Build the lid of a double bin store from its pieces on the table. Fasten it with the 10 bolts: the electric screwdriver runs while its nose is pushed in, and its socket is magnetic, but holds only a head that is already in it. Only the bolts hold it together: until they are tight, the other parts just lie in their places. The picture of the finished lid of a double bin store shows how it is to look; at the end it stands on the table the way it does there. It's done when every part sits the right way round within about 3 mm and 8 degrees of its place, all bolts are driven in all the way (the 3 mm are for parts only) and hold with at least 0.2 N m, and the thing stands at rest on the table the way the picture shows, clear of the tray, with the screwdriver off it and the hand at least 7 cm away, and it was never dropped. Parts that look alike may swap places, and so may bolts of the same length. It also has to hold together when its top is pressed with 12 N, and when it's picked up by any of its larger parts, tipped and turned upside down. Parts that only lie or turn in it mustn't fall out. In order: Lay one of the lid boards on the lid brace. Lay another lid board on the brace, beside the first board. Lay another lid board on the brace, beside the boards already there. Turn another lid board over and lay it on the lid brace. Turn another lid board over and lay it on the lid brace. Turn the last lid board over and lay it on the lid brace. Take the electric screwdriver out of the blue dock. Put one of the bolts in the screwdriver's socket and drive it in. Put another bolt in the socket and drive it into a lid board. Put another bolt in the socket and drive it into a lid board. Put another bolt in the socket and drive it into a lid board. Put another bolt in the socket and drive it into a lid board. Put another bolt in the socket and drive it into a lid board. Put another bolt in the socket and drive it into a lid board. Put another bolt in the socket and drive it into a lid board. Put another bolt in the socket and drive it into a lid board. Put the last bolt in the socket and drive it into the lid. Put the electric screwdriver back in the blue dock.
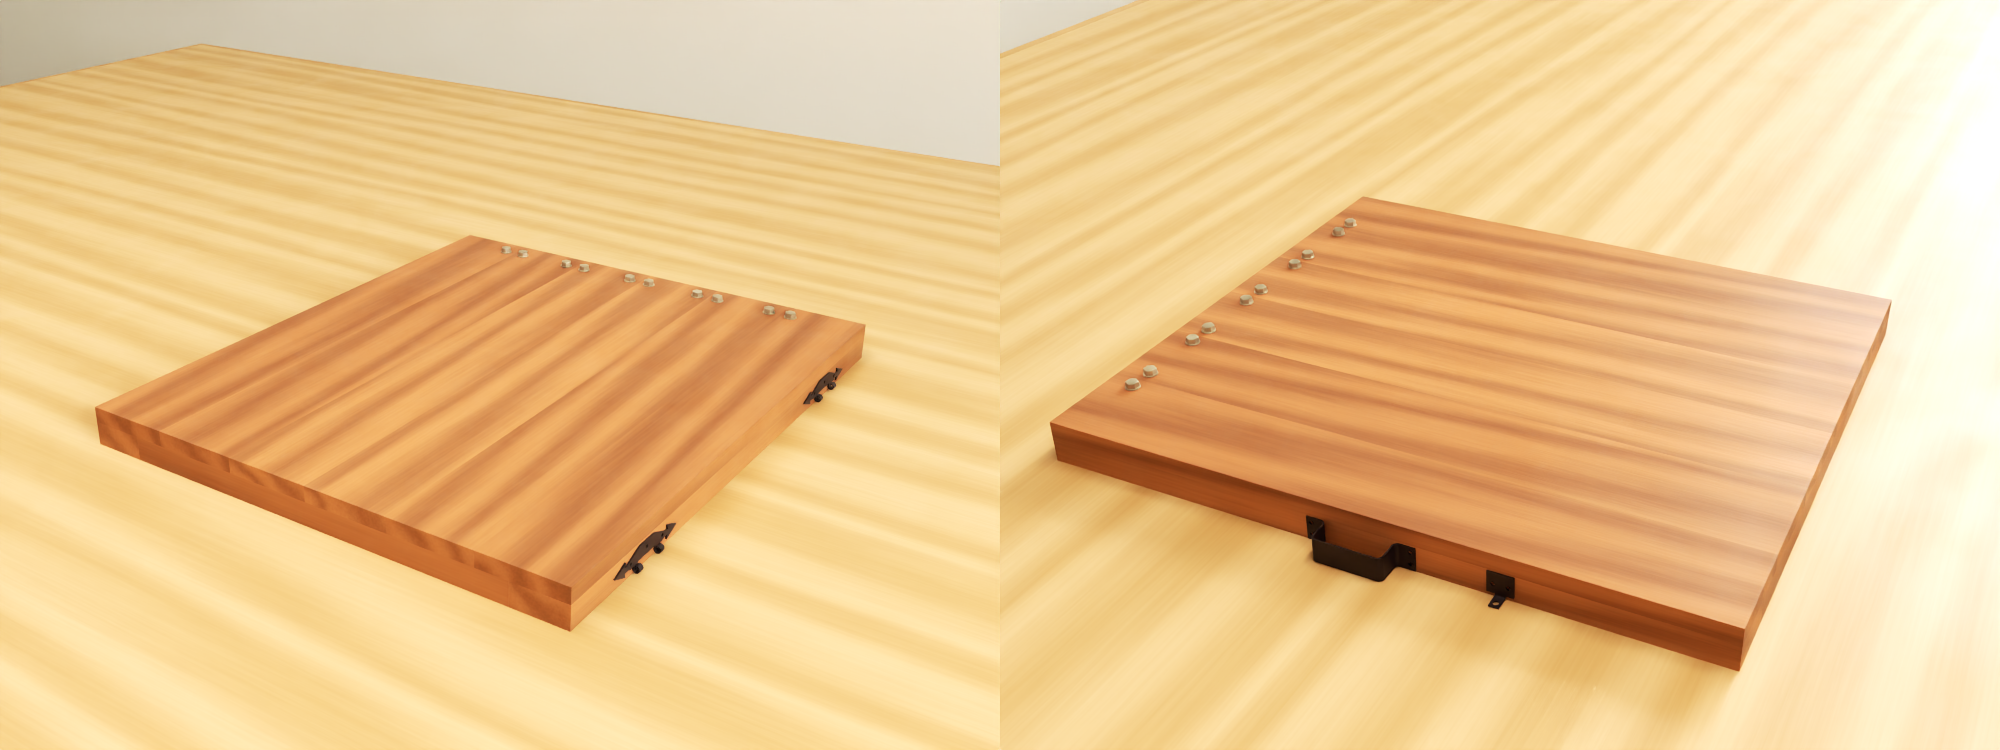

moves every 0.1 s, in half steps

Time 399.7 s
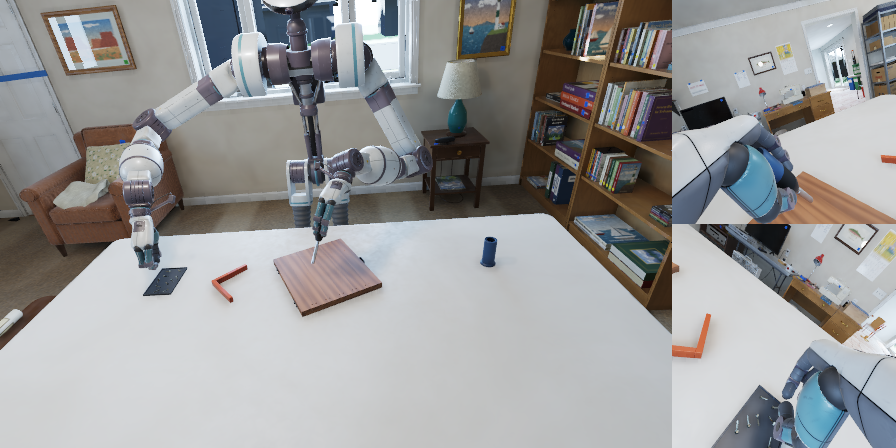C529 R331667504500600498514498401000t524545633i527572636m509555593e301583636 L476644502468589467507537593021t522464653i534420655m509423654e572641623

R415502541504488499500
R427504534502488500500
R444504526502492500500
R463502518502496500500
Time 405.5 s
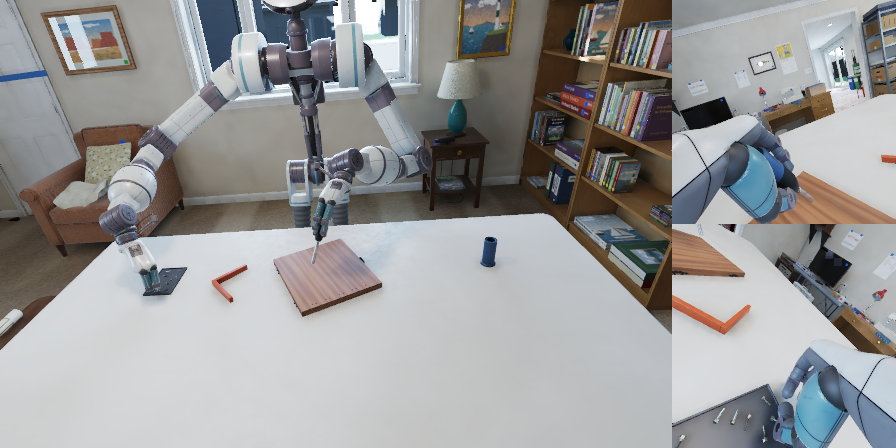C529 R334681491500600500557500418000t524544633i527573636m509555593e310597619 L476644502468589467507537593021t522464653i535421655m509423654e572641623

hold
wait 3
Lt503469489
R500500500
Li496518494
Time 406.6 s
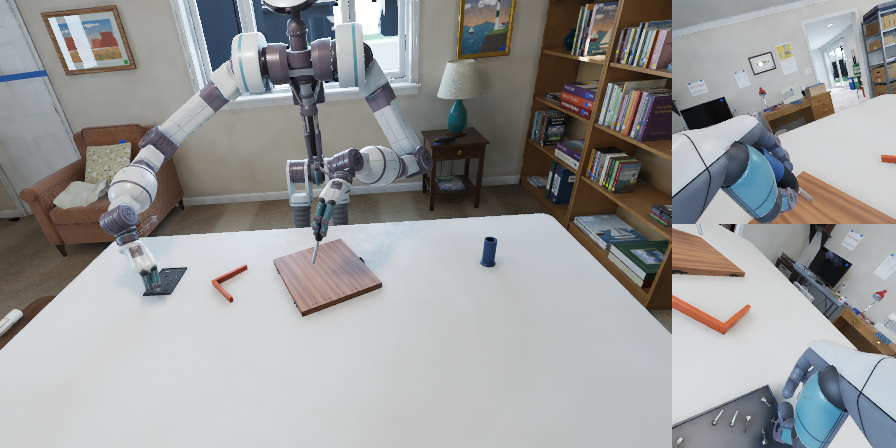C529 R334682491500600499557499418000t524544633i527573636m509555593e310597619 L476644502468589467507537593021t522464653i534420655m509423654e572641623

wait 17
Lt502469489
hold
hold
hold
hold
hold
hold
hold
hold
R502502502
R507504505500502500500
R509504506
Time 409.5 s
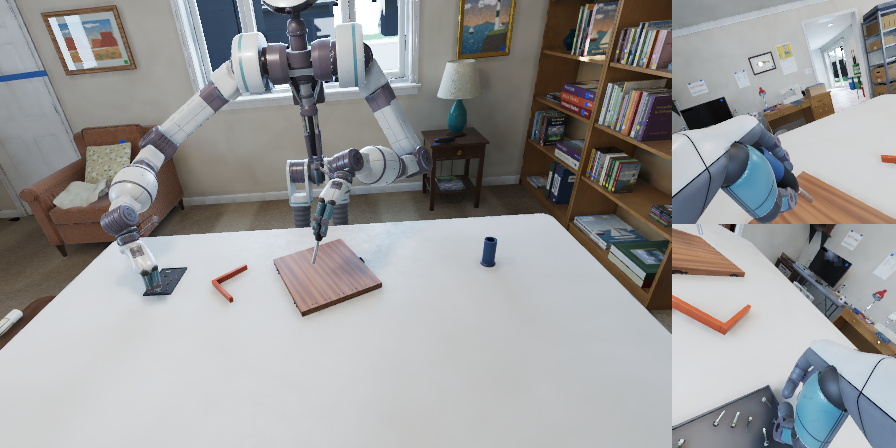C529 R335682491500600499557499418000t524544633i527573636m509555593e310597619 L476644502468589467507537593021t522464653i534420655m509423654e572641623

R508504507500502500500
R508504507500502500500
R509506506500502500500
R509506506500502500500
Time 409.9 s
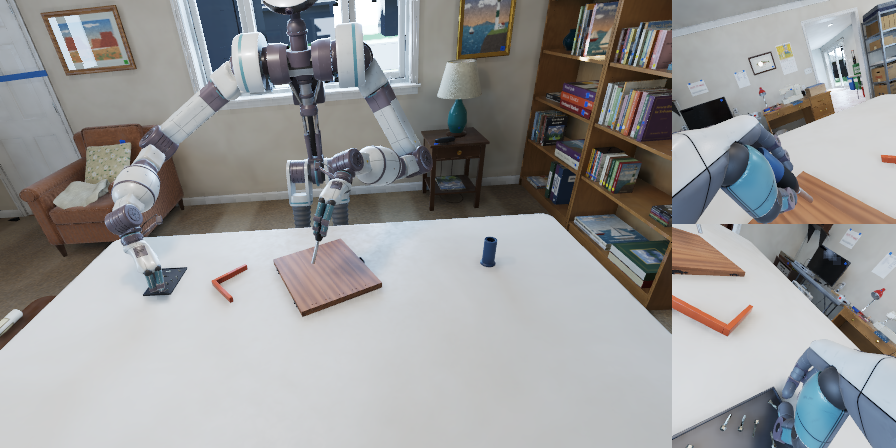C529 R337683492500600499556499417000t524544633i527573636m509555593e310597620 L476644502468589467507537593021t522464653i534420655m509423654e572641623

R509506506500502500500
R508504507500502500500
R509504506502504500500
R509504506
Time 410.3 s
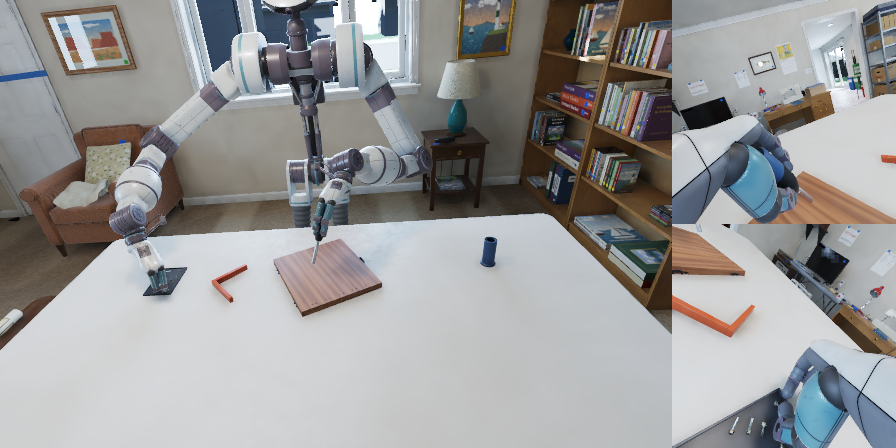C529 R339684494500600500554500416000t524544633i527573636m509555593e310597621 L476644502468589467507537593021t522464653i534420655m509423654e572641623

R509504504
R505506503
R500510502
R500512502
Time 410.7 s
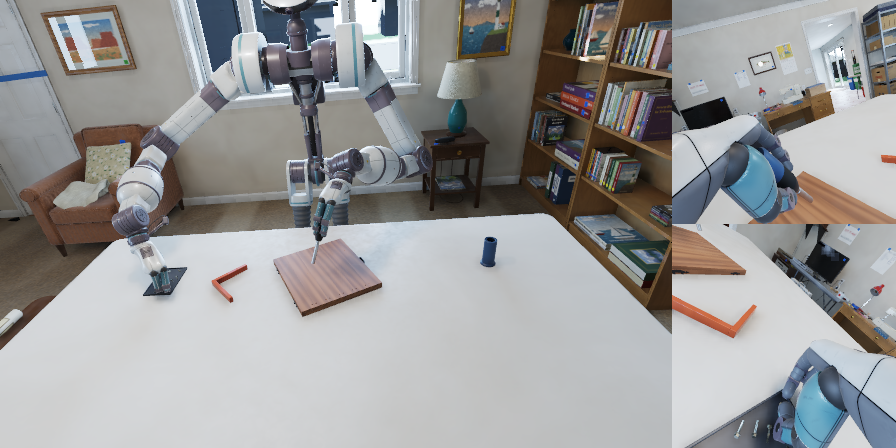C529 R340686494500600500553500415000t524544633i527573636m509555593e310598621 L476644502468589467507537593021t522464653i534420655m509423654e572641623

R500510500
R500508500 Lt501469489
R500506500
R499504504
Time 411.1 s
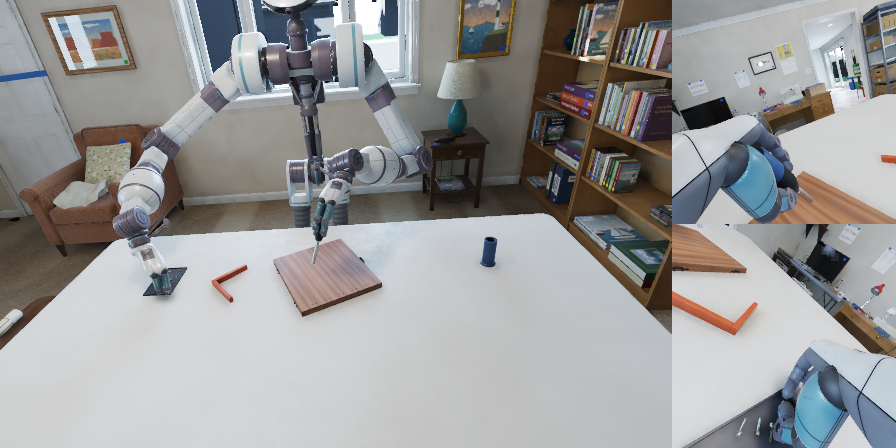C529 R340687494500600500553500416000t524544633i527573636m509555593e311599621 L476644502468589467507537593021t522464653i534421655m509423654e572641623

R497500505
R497498505
R497500507
R497500507
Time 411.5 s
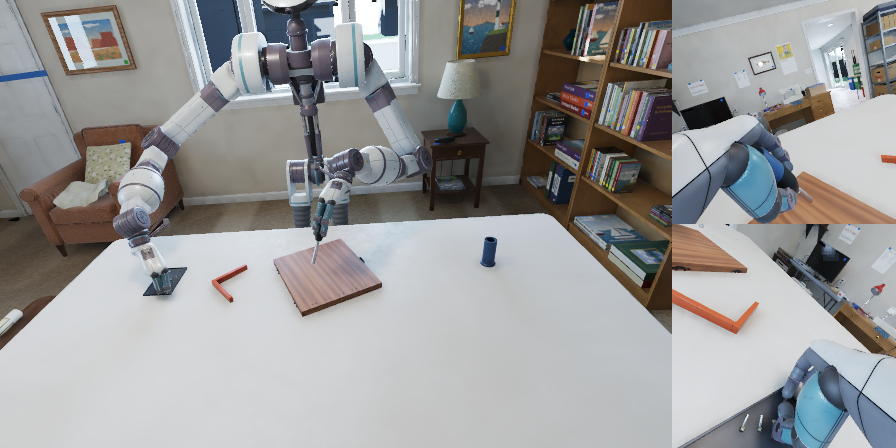C529 R339688496500600500553500415000t524544633i527573636m509555593e311599622 L476644502468589467507537593021t522464653i534421655m509423654e572641623

R495500505
R495498503
R497500503e494490501
R498500502
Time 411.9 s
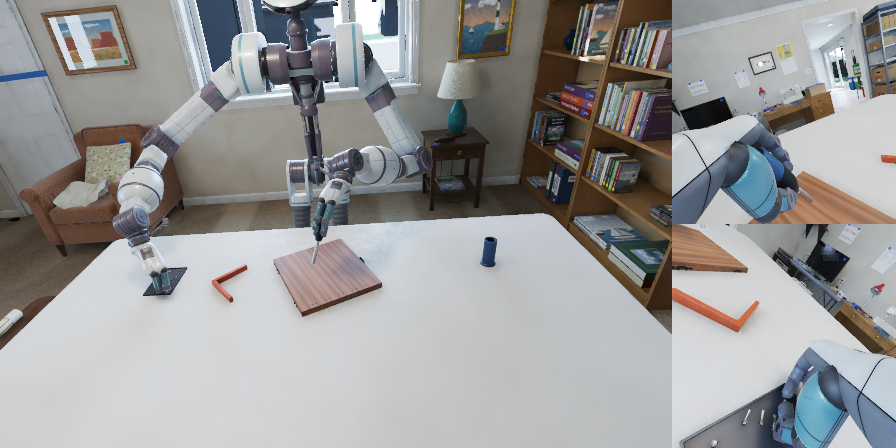C529 R338688497500600500553500415000t524544633i527573636m509555593e310597623 L476644502468589467507537593021t522464653i534421655m509423654e572641623

hold
R500496500
R500490500
R500486500
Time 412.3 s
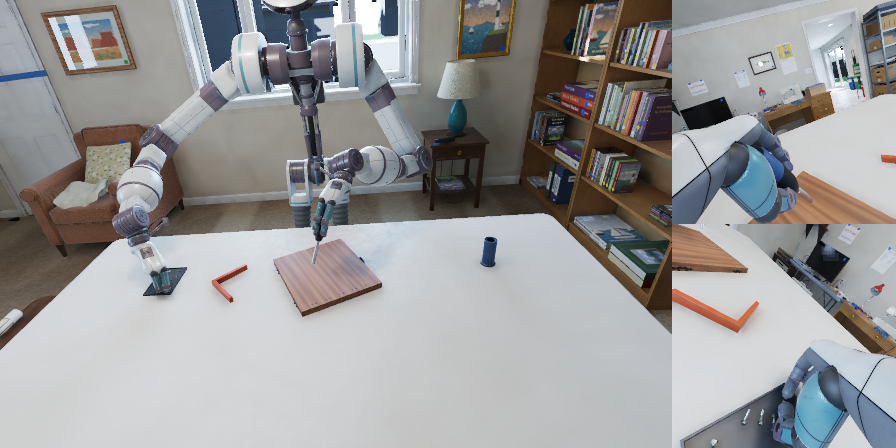C529 R338687497500600500553500415000t524544633i527573636m509555593e309596623 L476644502468589467507537593021t522464653i534421655m509423654e572641623

R500488500
R496490499
R491494496
R491496494
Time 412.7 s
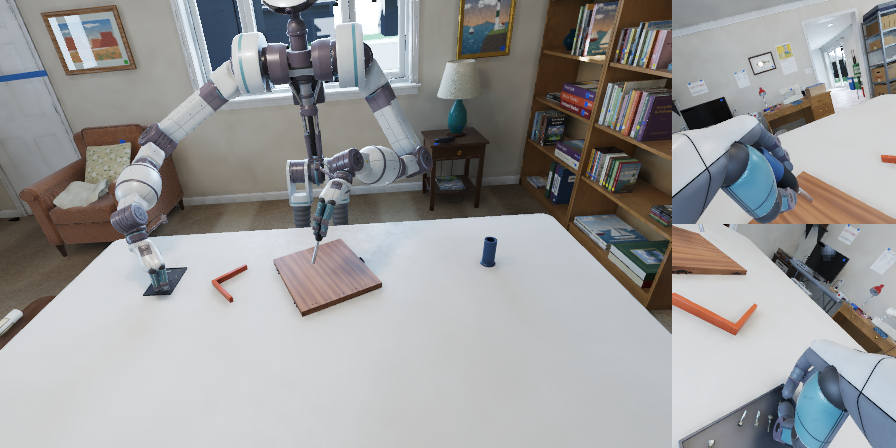C529 R337684496500600500553500415000t524544633i527573636m509555593e308595623 L476644502468589467507537593021t522464653i534421655m509423654e572641623

R491496496
R491494496
R491494496
R491496494
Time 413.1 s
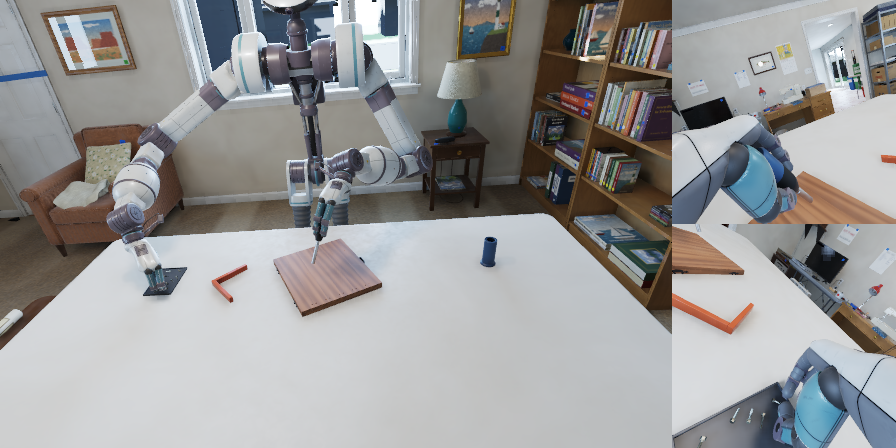C529 R336683495500600500553500415000t524544633i527573636m509555593e308595622 L476644502468589467507537593021t522464653i534421655m509423654e572641623

R491496494
R491496496
R491496496
R491494494
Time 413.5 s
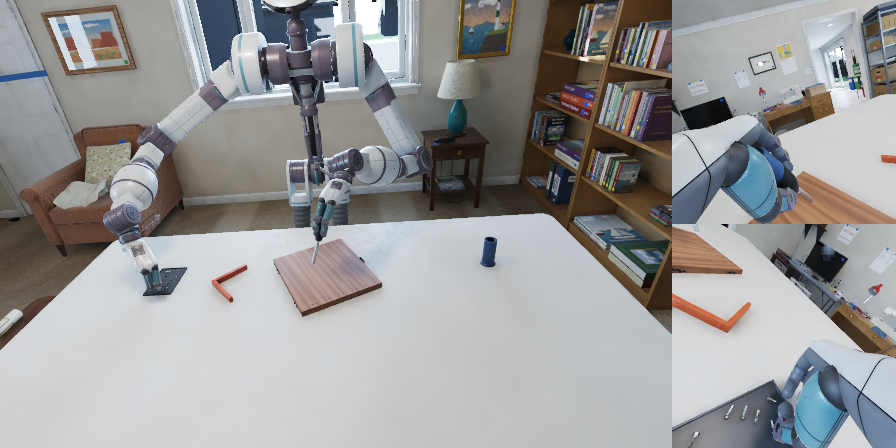C529 R334683494500600500553500415000t524544633i527573636m509555593e309595621 L476644502468589467507537593021t522464653i534421655m509423654e572641623

R492494493
hold
Lt502469489
hold
Lm499512495
hold
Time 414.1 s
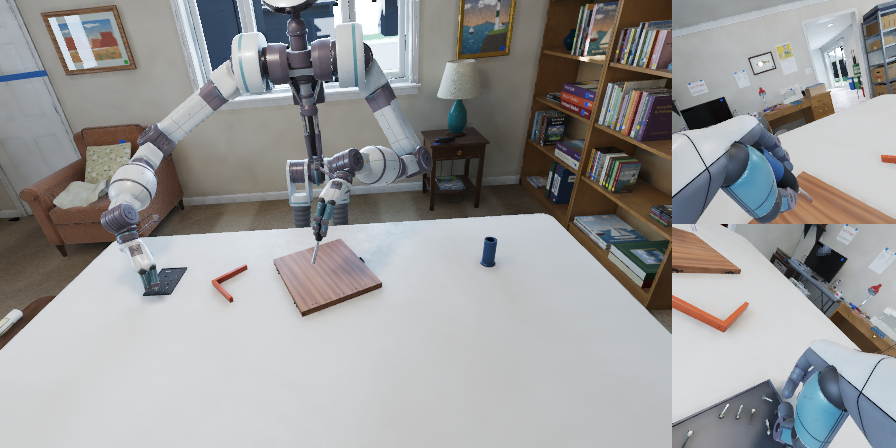C529 R333682493500600500553500415000t524544633i527573636m509555593e309595621 L476644502468589467507537593021t522464653i534421655m509423654e572641623

hold
hold
hold
hold
Lt502470489
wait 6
Li498519493
hold
hold
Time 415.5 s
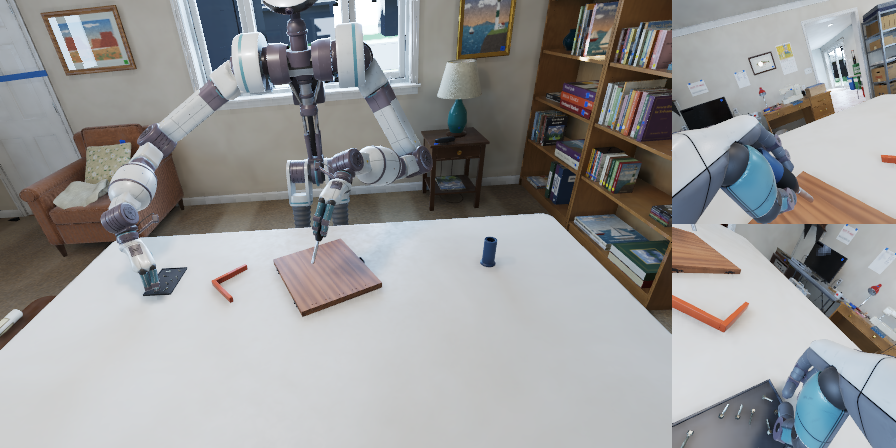C529 R333682493500600500553500415000t524544633i527573636m509555593e309595621 L476644502468589467507537593021t521464653i535421654m508423654e572641623

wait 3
Lt503469489
hold
Lt504469489
hold
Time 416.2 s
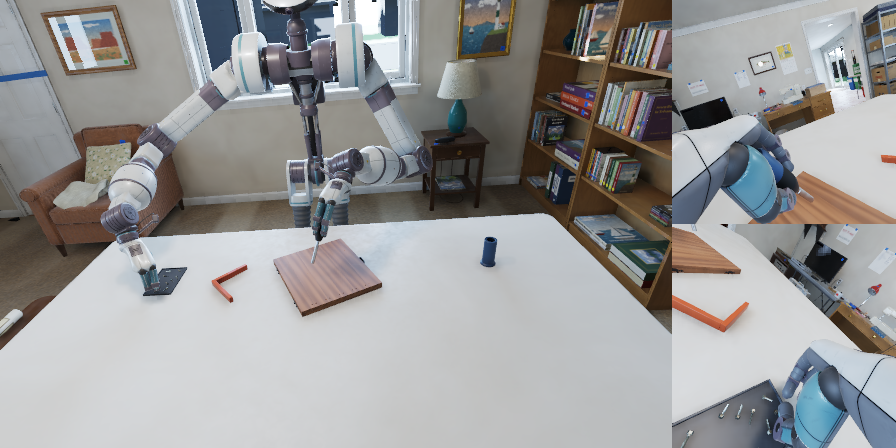C529 R333682493500600500553500415000t524544633i527573636m509555593e309595621 L476644502468589467507537593021t521464653i535421654m508423654e572641623

hold
hold
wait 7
Lt504469489
hold
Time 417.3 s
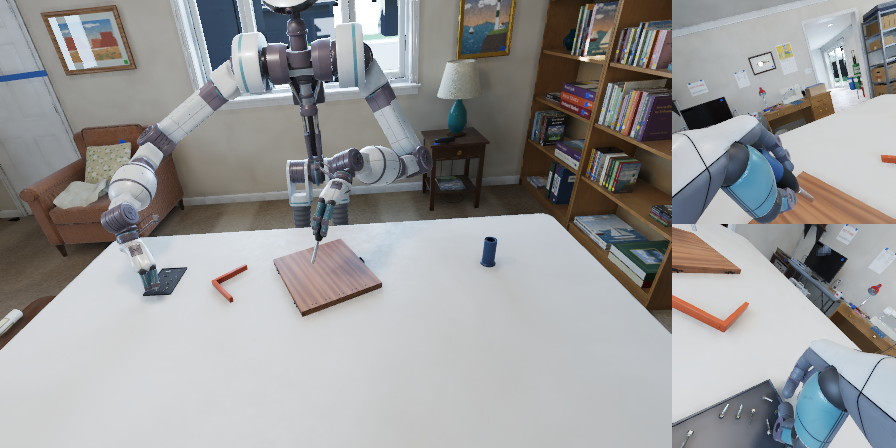C529 R333682493500600500553500415000t524544633i527573636m509555593e309595621 L476644502468589467507537593021t521464653i535421654m508423654e572641623

R502502502498500498500 Li496518493
R505506503497500495500
R507508503496500493500 Lt504469489
R506506501496500493500
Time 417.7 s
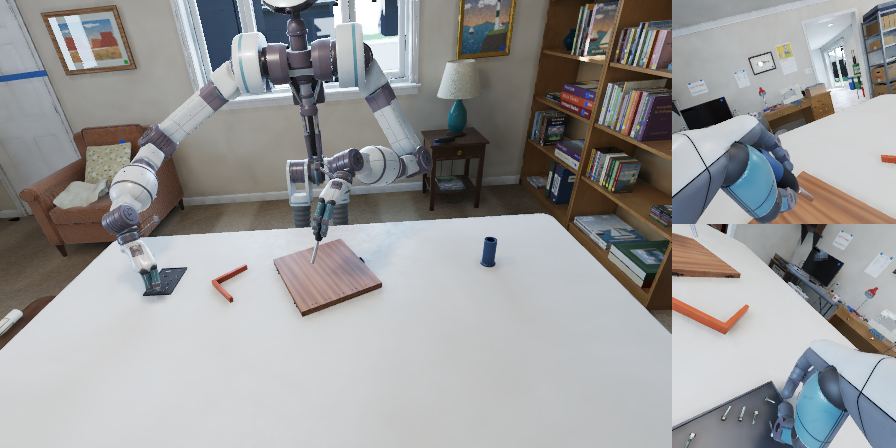C529 R334683493504600498553496416000t524544633i527573636m509555593e309596622 L476644502468589467507537593021t522464653i534421654m508423654e572641623

R509508502496500493500
R509508504496500493500
R509508504496500493500
R507506503494498493500
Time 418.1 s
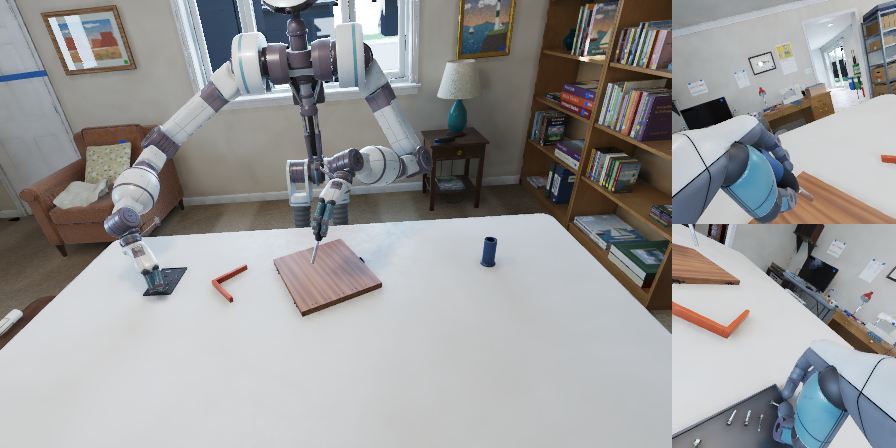C529 R336684494509599495553491416000t524544633i527573636m509555593e310598623 L476644502468589467507537593021t522464653i534421654m508423654e572641623

R507508503495498495500
R504508501497500497500
R502510500
R502512500
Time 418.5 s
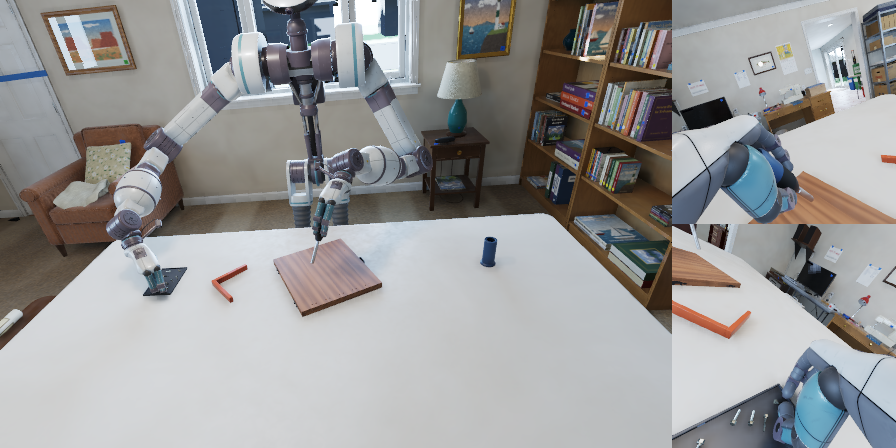C529 R337687494512599494553488416000t524544633i527573636m509555593e312601624 L476644502468589467507537593021t522464653i534421654m508423654e572641623

R500512500
R500510500
R500510500
R500500500
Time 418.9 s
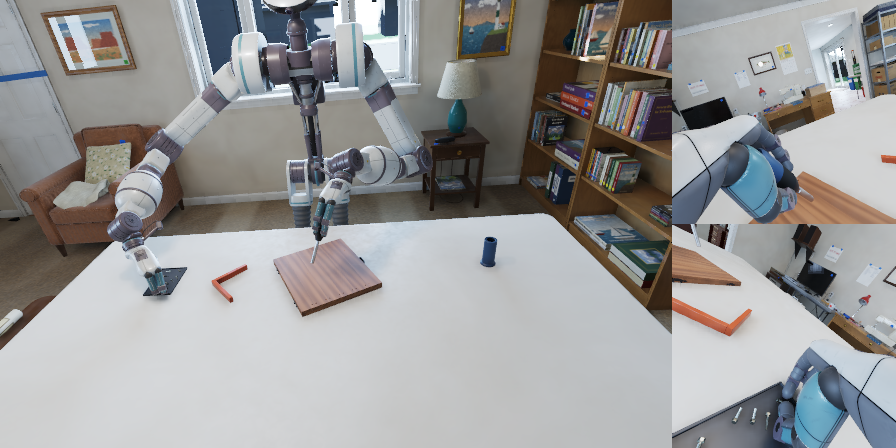C529 R337688494512599493553488416000t524544633i527572635m509555593e313602624 L476644502468589467507537593021t522464653i534421654m508423654e572641623

hold
Rt500500501
hold
hold
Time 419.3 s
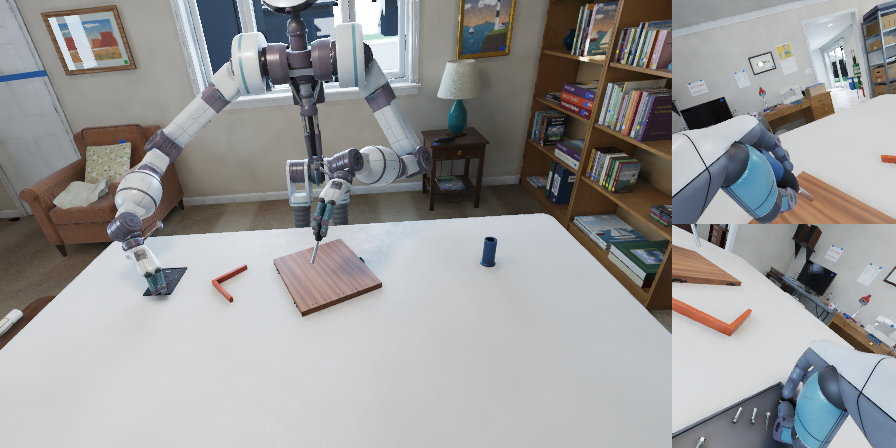C529 R337688494512599494553488416000t524544633i527573635m509555593e312602624 L476644502468589467507537593021t522464653i534421654m508423654e572641623

hold
hold
hold
R500502500
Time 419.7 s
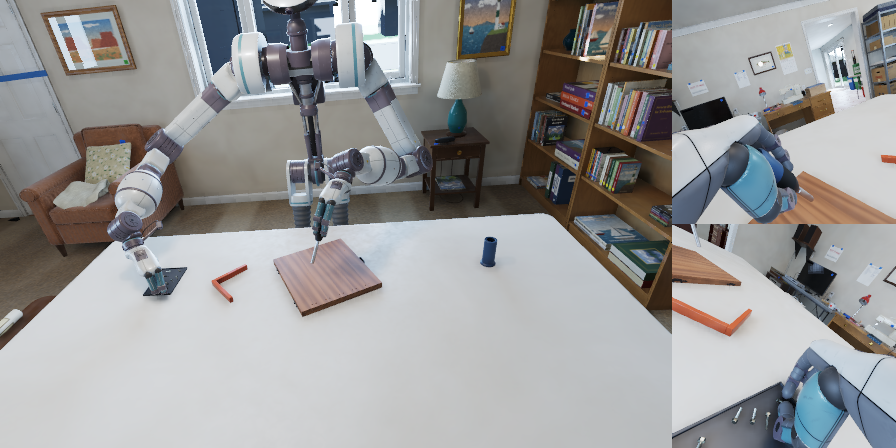C529 R337688494512599494553488416000t524545633i527573635m509555593e312602624 L476644502468589467507537593021t522464653i534421654m508423654e572641623

R500504502t499500500
R500506502t499503500i500496500
R500506500t500504500i501495500
Rt500504500i500495500
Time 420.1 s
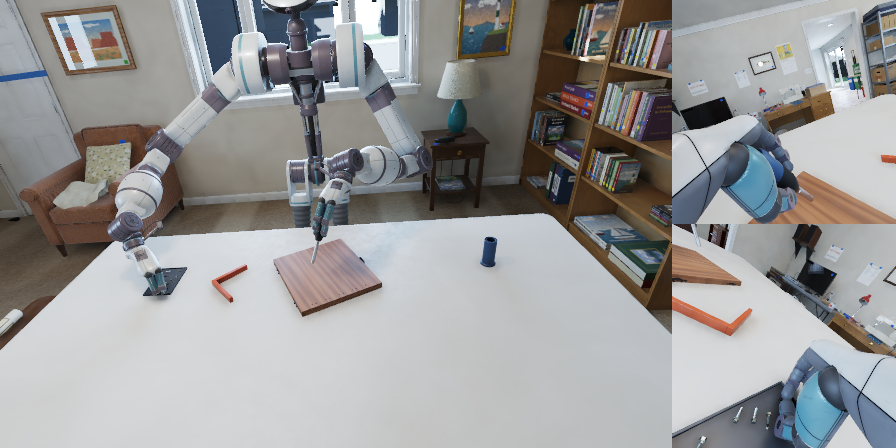C529 R337688494511599494553488416000t524548633i528569636m509555593e313602624 L476644502468589467507537593021t522464653i534421654m508423654e572641623

Rt500503501i500496500
Rt500499501i500499500
R498500500t500500499i500497499m500500499
R498496500t500503498i501495497m500499496
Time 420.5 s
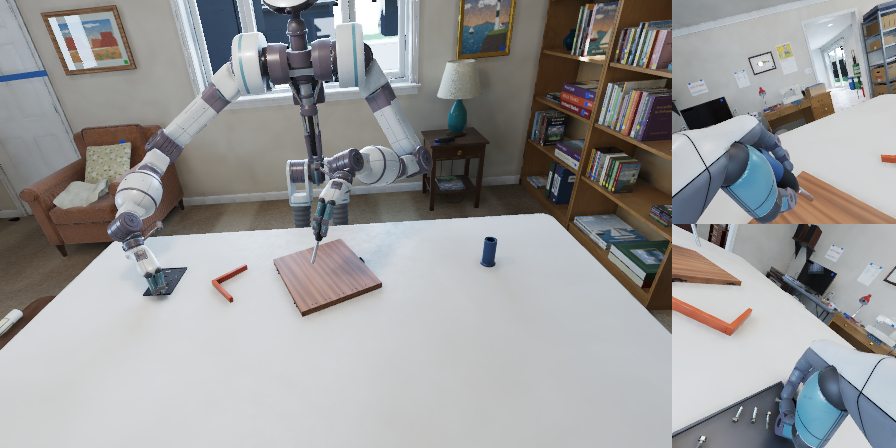C529 R337688494511599494553489416000t524549633i528566635m509554592e312602624 L476644502468589467507536593021t522464653i534421654m508423654e572641624

R500490500t500505498i501494497
R502488500t501505498i501496498m500500496
R500484502t501502499i501498499m500500496
R500484502m500500496
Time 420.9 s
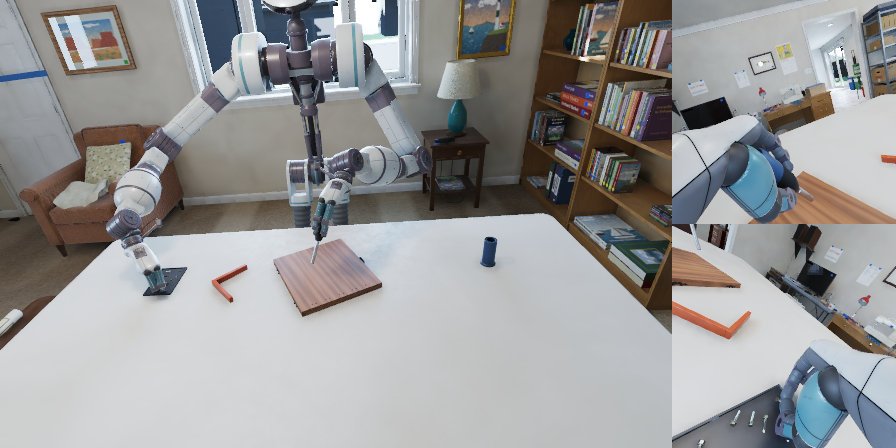C529 R337685494511599493553488416000t524550633i528566635m509554587e311600624 L476644502468589467507537593021t522464653i534421654m508423654e572641623

Ri500498499m500500497
Rm500501498
hold
hold
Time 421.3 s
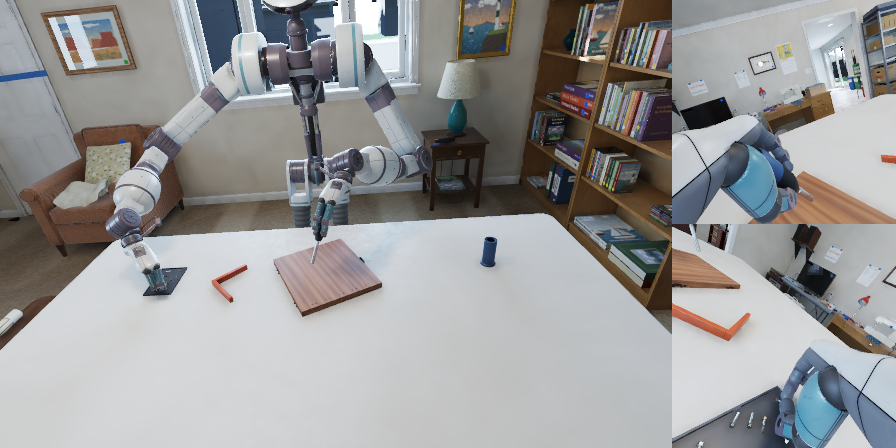C529 R337685494512599494553488416000t524550633i528565635m509555584e311600625 L476644502468589467507537593021t522464653i534421654m508423654e572641623

hold
Rt501503499
hold
Lt503469489
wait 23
Rt501503498
hold
R502498500
R506494499502500498500
R518490498
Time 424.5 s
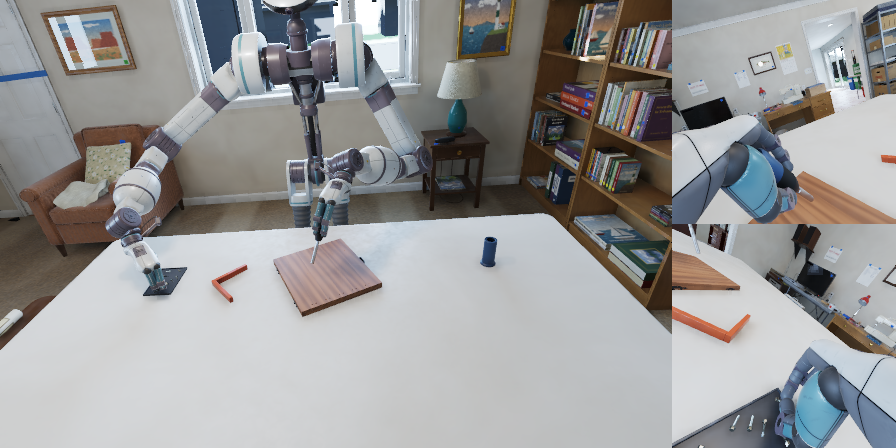C529 R338684494513599494553488416000t524550633i528566635m509555584e311600624 L476644502468589467507537593021t522464653i534421654m508423654e572641623

R532486495503500495500
R547482492506500491500
R561480491510500488500
R574484491511500485500
